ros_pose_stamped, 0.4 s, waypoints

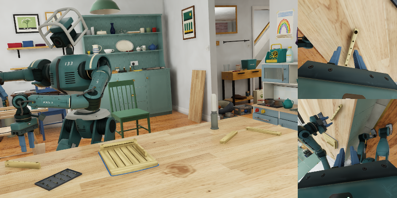R 375 -173 293, 1 64 -77, -28 -73 -62, 18. L 526 112 89, 0 -1 -100, 100 10 0, 38. Base. Camera 1344 1057 447, -91 -39 -16, -38 92 -8
right_pose: {position: {x: 0.3746, y: -0.1726, z: 0.2931}, orientation: {x: -0.930, y: 0.133, z: 0.045, w: 0.339}}
right_gripper: {position: 0.0179}
left_pose: {position: {x: 0.5257, y: 0.1119, z: 0.0891}, orientation: {x: 0.672, y: 0.741, z: -0.004, w: 0.001}}
left_gripper: {position: 0.0383}
base: {forward: 0.0000, left: 0.0000, turn_left: 0.000}

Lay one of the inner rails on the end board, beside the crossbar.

right_pose: {position: {x: 0.3745, y: -0.1726, z: 0.2931}, orientation: {x: -0.930, y: 0.133, z: 0.045, w: 0.340}}
left_pose: {position: {x: 0.5435, y: 0.1115, z: 0.0190}, orientation: {x: 0.671, y: 0.741, z: -0.001, w: -0.001}}
base: {forward: -0.0001, left: 0.0002, turn_left: 0.000}
